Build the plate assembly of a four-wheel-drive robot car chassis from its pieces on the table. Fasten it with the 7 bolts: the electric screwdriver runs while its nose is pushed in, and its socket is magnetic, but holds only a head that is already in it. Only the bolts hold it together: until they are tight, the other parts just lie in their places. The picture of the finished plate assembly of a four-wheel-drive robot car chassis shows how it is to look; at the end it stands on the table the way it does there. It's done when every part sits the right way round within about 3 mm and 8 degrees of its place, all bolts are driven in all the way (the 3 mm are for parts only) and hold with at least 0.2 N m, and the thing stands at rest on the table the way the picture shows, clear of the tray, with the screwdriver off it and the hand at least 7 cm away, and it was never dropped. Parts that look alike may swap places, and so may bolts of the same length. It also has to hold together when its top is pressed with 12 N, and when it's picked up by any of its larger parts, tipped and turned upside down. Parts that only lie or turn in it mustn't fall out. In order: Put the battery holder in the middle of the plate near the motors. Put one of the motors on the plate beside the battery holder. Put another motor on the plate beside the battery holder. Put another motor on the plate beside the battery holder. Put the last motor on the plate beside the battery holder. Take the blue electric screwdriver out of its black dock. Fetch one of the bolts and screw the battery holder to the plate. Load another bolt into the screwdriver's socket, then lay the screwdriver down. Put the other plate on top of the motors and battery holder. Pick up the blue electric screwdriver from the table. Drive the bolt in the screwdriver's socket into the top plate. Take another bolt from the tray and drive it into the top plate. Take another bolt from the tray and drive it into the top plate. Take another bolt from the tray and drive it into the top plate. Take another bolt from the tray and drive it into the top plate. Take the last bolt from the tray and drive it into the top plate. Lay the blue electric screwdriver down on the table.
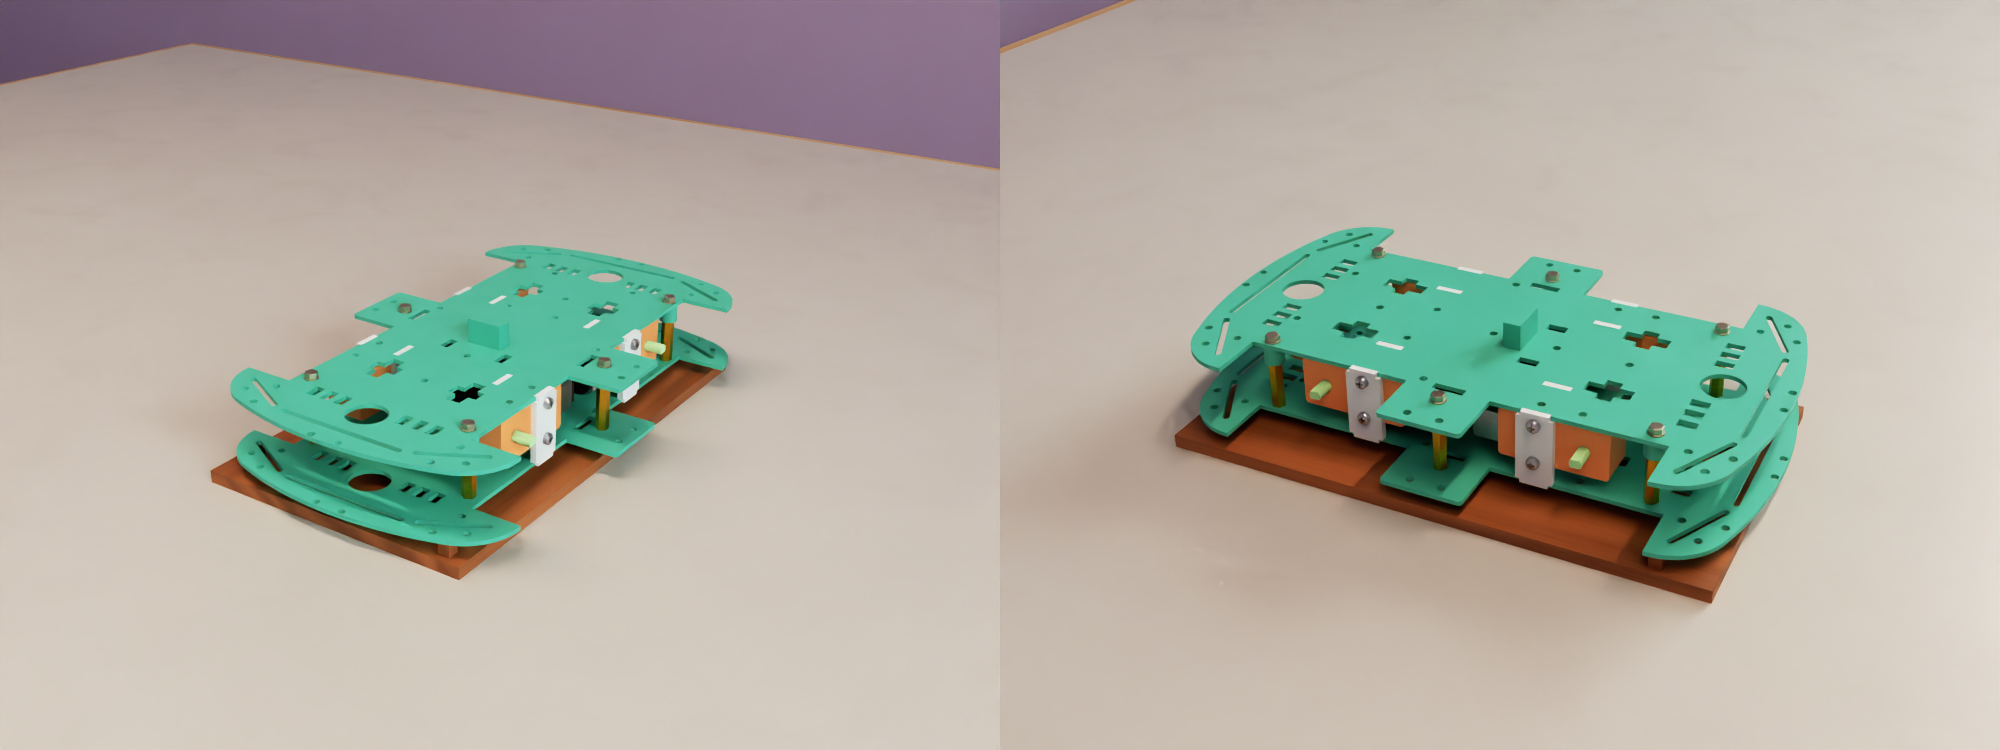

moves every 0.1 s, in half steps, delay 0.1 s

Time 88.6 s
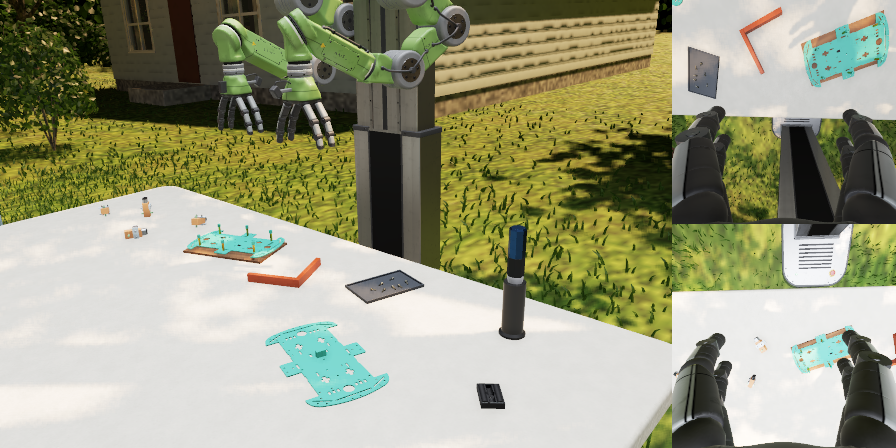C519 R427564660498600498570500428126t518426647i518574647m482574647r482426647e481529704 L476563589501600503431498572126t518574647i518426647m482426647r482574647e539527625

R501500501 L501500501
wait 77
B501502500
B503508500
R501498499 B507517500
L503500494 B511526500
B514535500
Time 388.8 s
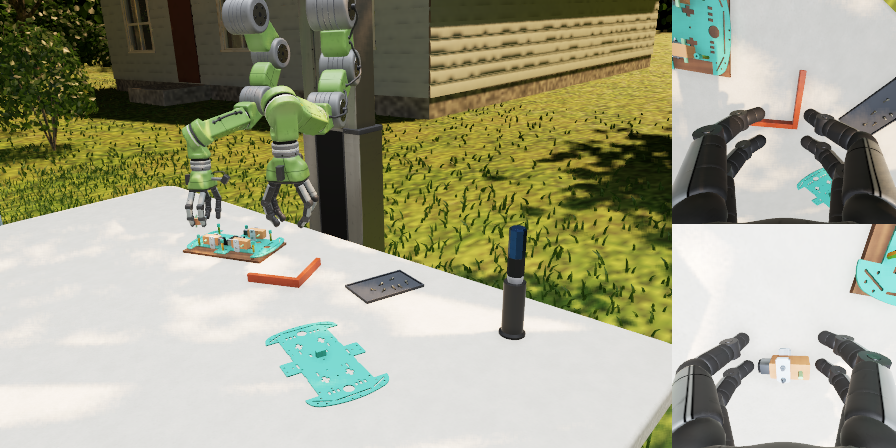C519 R394631652496600493475492404076t518454647i518546646m482546647r482455646e430553725 L469602556502600496596497471043t518529646i518471647m482471647r482529647e490551628

Ri500495500m500495500r500505500
Rt500505500i500495500m500495500r500505500
Rt500505500i500495500m500495500r500505500
Rt500505500i500495500m500495500r500505500
Rt500505500i500495500m500495500r500505500
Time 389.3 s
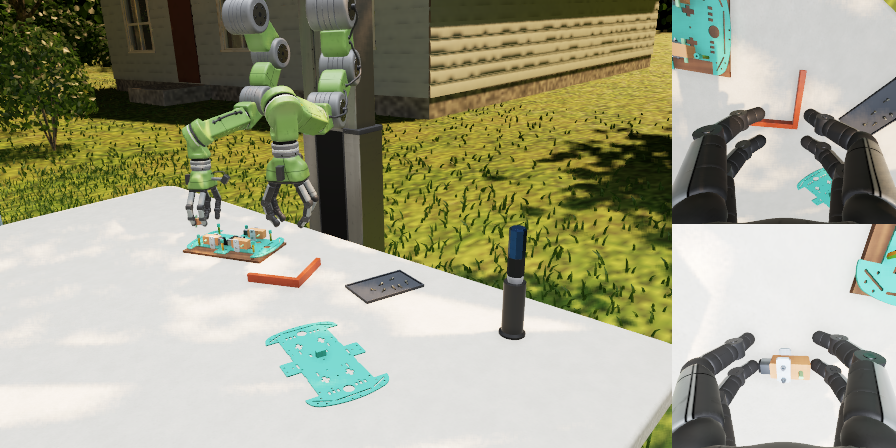C519 R394631652496600492475492404062t518461647i518539646m482539647r482461646e430553725 L469602556502600496596497471043t518529646i518471647m482471647r482529647e490551628

Rt500505500i500495500m500499500r500500501
Rt500505500i500495500m500501500r500499500
Rt500505500i500495500m500501500
Rt500505500i500495500
Rt500505500i500495500
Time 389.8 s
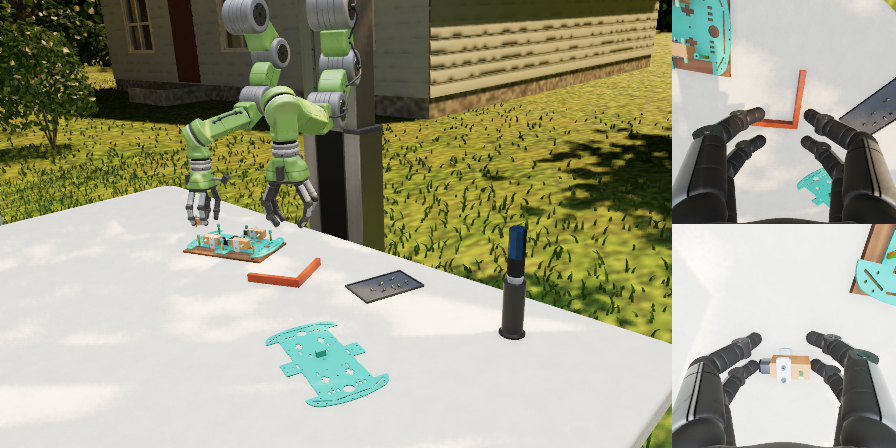C519 R394631652496600492475492404047t518469647i518532647m482539647r482460647e430553725 L469602556502600496596497471043t518529646i518471647m482471647r482529647e490551628

Rt500505500i500495500
Rt500505500i500495500
Rt500505500i500495500
Rt500505500i500495500
Rt500505500i500495500
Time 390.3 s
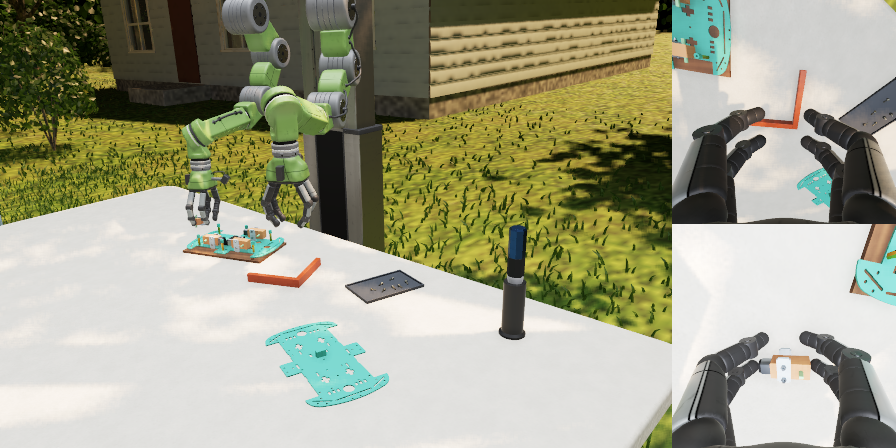C519 R394631652496600492475492404032t518477647i518524647m482539647r482460647e430553725 L469602556502600496596497471043t518529646i518471647m482471647r482529647e490551628

Rt500505500i500495500
Rt500505500i500495500
Rt500505500i500495500
Rt500505500i500495500
Rt500505500i500495500
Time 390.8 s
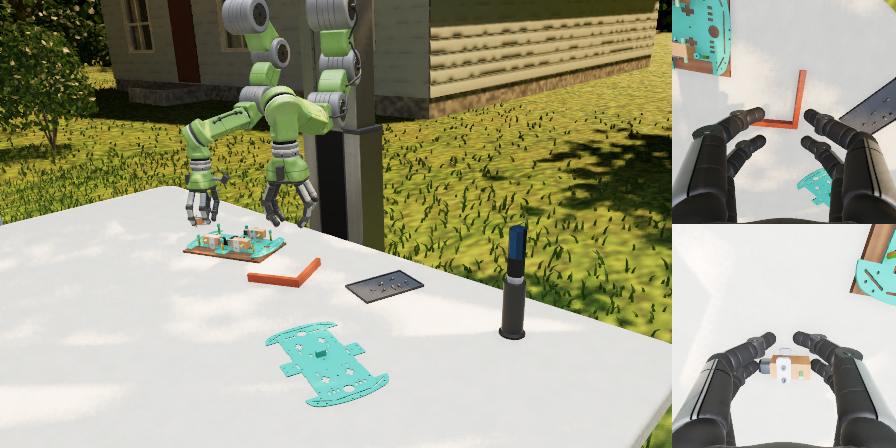C519 R394631652496600492475492404016t518485647i518517647m482539647r482460647e430553725 L469602556502600496596497471043t518529646i518471647m482471647r482529647e490551628

Rt500505500i500495500
Rt500505500i500495500
Rt500505500i500495500
Rt500505500i500495500
Rt500504500i500495500
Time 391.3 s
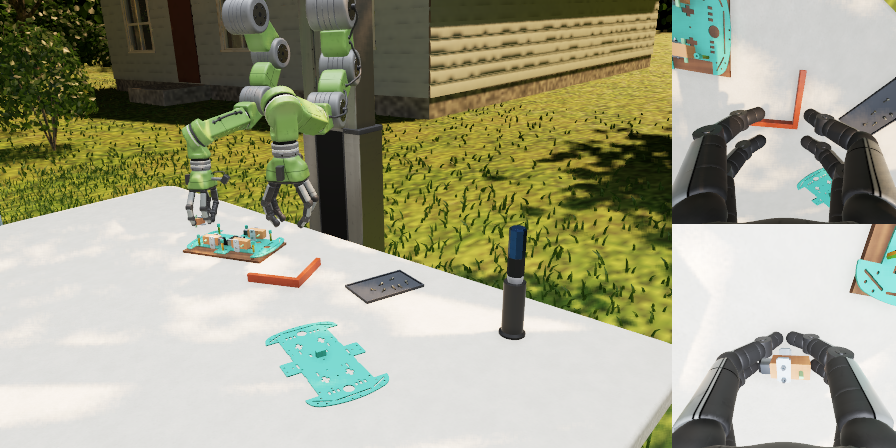C519 R394631652496600492475492404001t518493647i518510647m482539647r482460647e430553725 L469602556502600496596497471043t518529646i518471647m482471647r482529647e490551628

Rt500501500i500497500m500499500
Rt500505498i500493497m500492499r500508499
Rt500510495i500486493m500484498r500516498
Rt500515492i500479488m500476495r500524495
Rt500516491i500477487m500475494r500525494
Rt500515492i500478488m500475494
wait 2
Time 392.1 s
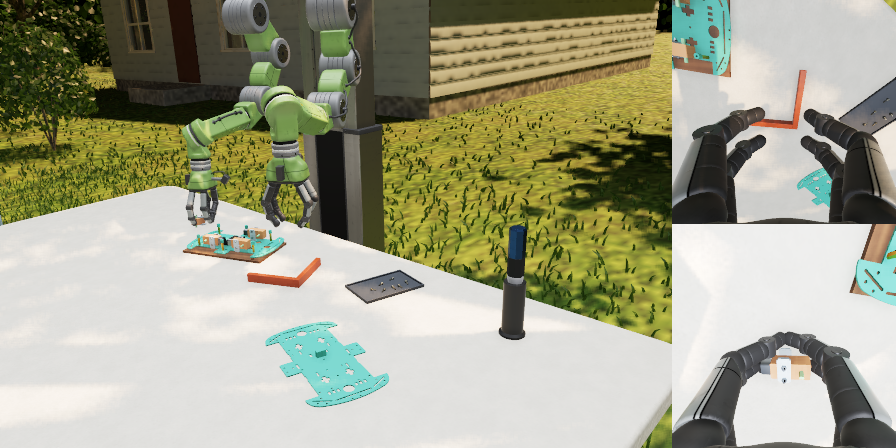C519 R394631652496600492475492404000t518496646i518507646m482537646r482463646e430553725 L469602556502600496596497471043t518529646i518471647m482471647r482529647e490551628

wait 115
R501496501 L498498504
R501488501 L491496511503500503500
R500476500 L481494520507502505500
R500464497499492499500 L464492538513502505500
R500456494496482496500 L449488554520502507500
R502460490493464490500 L437486565524502508500
